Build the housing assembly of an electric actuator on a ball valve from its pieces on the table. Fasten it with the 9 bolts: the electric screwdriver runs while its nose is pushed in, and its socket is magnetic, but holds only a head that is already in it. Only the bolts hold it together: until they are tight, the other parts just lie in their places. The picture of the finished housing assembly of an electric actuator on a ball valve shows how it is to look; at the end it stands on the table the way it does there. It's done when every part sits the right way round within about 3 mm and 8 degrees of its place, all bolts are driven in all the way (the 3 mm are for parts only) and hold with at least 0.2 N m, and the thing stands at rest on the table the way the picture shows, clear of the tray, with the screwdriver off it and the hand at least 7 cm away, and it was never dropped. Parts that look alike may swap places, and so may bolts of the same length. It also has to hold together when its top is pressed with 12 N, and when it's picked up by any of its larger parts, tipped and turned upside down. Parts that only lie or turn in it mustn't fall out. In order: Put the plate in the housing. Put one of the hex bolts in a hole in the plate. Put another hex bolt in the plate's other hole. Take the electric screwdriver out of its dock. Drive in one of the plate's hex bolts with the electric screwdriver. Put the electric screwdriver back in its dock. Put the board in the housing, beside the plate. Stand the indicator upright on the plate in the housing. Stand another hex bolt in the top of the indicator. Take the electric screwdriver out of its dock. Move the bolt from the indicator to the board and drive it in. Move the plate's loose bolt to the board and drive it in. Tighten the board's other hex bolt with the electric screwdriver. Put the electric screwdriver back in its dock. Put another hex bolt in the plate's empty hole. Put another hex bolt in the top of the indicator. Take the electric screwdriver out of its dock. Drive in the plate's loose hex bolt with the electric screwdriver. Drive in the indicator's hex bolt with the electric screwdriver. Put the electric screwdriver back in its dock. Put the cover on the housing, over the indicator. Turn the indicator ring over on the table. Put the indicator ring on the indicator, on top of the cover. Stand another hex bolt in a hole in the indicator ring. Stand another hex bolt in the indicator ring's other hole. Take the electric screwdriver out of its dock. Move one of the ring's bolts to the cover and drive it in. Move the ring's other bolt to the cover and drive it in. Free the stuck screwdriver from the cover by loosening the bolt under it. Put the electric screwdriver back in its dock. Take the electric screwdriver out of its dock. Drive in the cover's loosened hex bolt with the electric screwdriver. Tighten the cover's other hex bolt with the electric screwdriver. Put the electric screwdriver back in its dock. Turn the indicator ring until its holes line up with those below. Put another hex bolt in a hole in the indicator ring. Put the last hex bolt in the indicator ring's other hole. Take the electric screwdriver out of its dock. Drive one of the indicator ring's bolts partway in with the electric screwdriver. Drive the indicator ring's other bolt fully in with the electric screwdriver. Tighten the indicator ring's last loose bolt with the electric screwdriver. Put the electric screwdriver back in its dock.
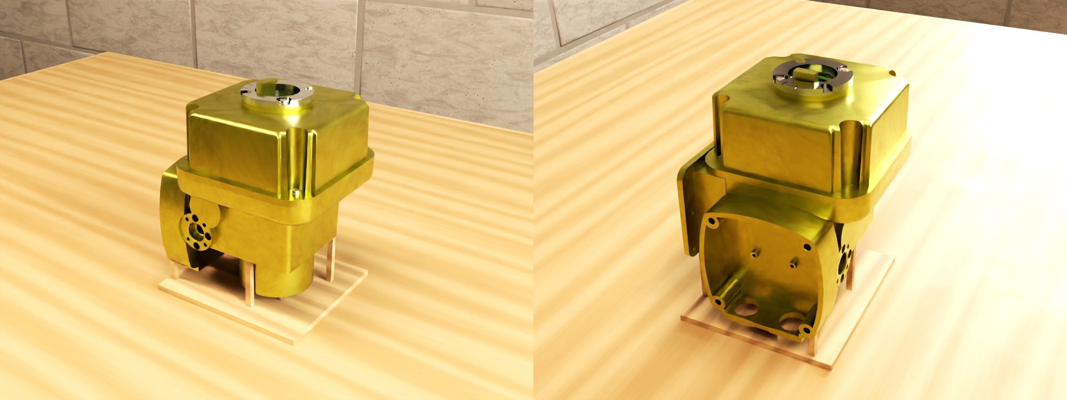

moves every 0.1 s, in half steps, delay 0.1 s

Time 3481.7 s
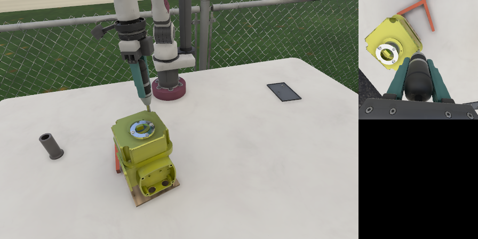C541 R474576368505600497523502597035

hold
hold
hold
hold
hold
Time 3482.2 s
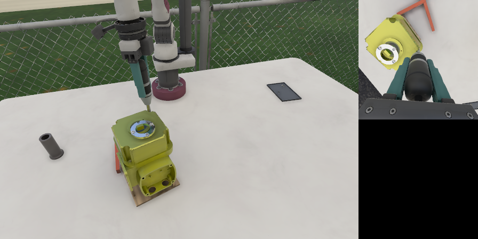C541 R475576368505600497523501597035

hold
hold
hold
R498500496502498495500
R497502495507498492500
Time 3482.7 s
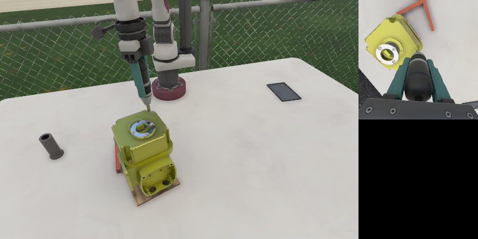C541 R474576368505600497523501597035

R499502494511500494500
R503504494510500497500
R506502494512500498500
R506504494513500500500
R507506496514498501500
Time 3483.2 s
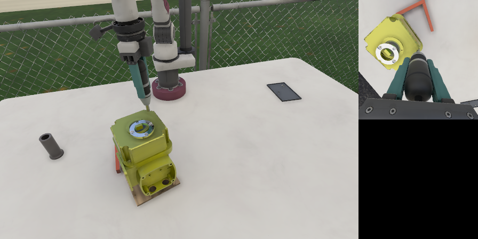C541 R475575367505600502522497597035

R508506498514498504500
R506506499
hold
R499506503512500501500
R499506503
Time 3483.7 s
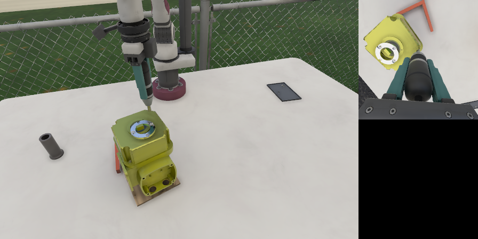C541 R476575366502600503522497598035

hold
hold
hold
hold
hold
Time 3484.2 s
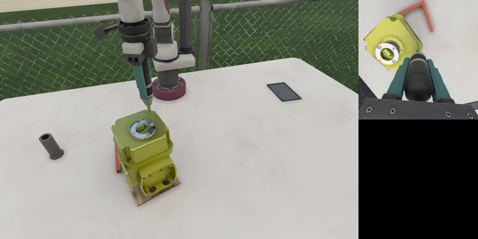C541 R476576366501600503522497598035

hold
hold
hold
hold
hold
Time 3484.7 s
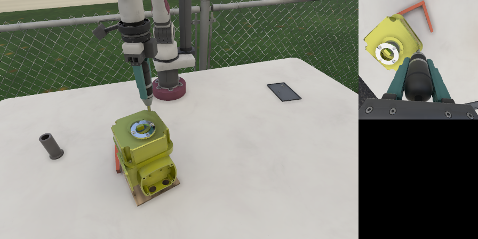C541 R476575366501600503522497598035

hold
hold
hold
hold
hold
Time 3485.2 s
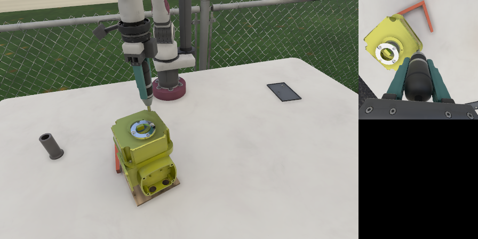C541 R476575366501600503522497598035

hold
hold
hold
hold
hold
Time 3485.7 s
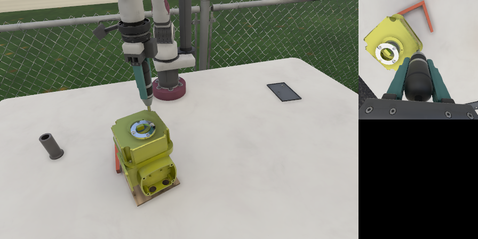C541 R476576366501600503522497598035

hold
hold
hold
hold
hold
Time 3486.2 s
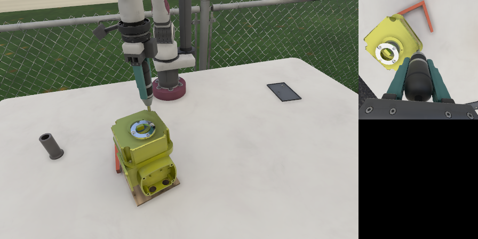C541 R476576366501600503522497598035

hold
hold
hold
hold
hold
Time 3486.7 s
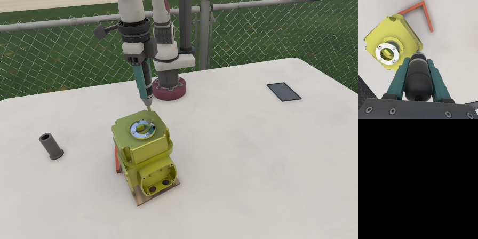C541 R476575366501600503522497598035

hold
hold
hold
hold
hold
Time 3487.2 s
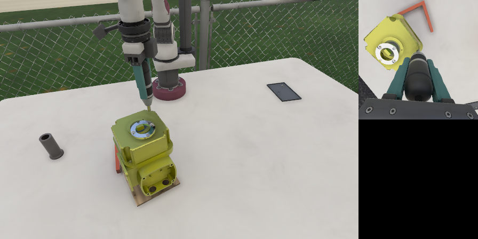C541 R476575366501600503522497598035

hold
hold
hold
hold
hold
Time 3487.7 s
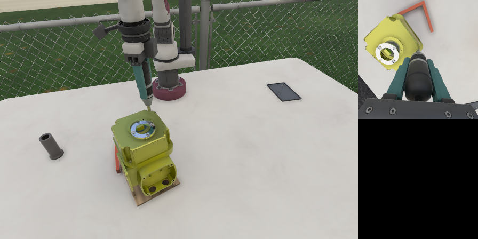C541 R476575366501600503522497598035

hold
hold
hold
hold
hold
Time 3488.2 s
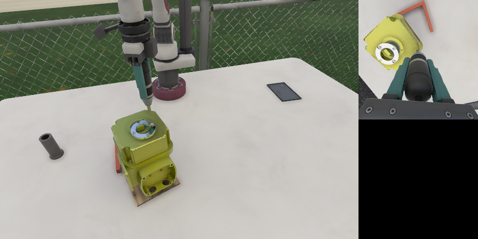C541 R476575366501600503522497598035

hold
hold
hold
hold
hold
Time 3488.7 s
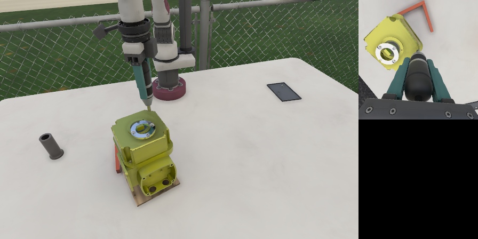C541 R476575366501600503522497598035

hold
hold
hold
hold
R499506503512500498500
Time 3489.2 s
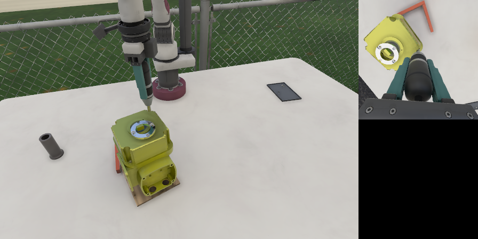C541 R476575366501600503522497598035

R499504503
R500504504514500497500
R500504504
hold
hold
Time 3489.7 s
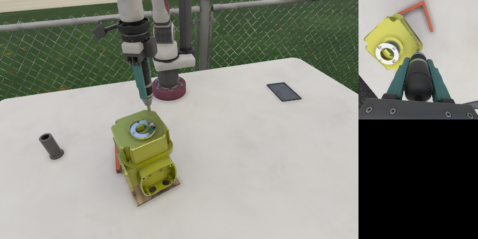C541 R476575366501600503522497598035

hold
hold
hold
hold
hold
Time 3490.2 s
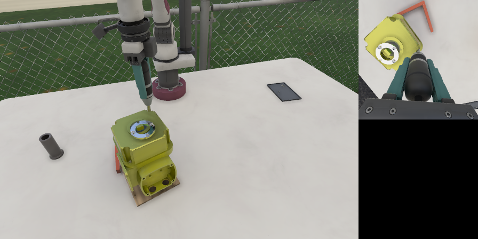C541 R476575366501600503522497598035

hold
hold
hold
hold
hold
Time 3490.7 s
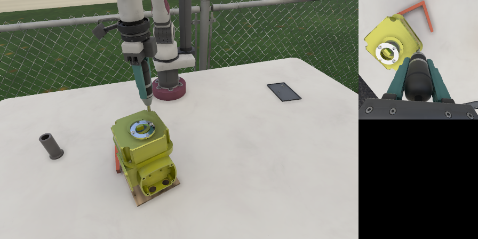C541 R476575366501600503522497597035

hold
R500506504517500498500
hold
R501504506
R501506506519498497500
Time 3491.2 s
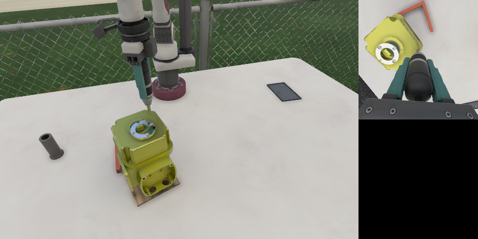C541 R476575365501600503522496597035

R499506507
hold
hold
hold
hold
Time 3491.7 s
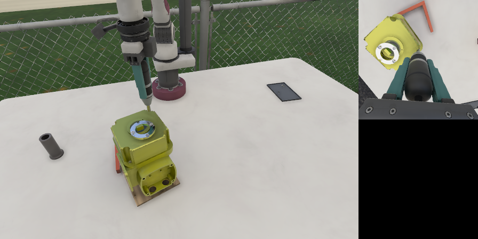C541 R476575365502600503521496598035

hold
hold
hold
hold
hold
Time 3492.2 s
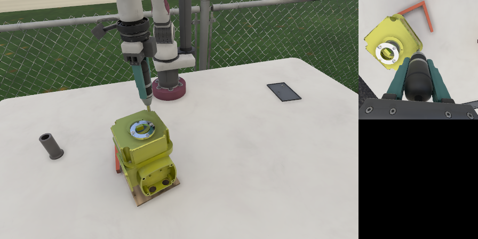C541 R476575365502600503521496598035

hold
hold
hold
R501506506519500497500
R501506506520500496500
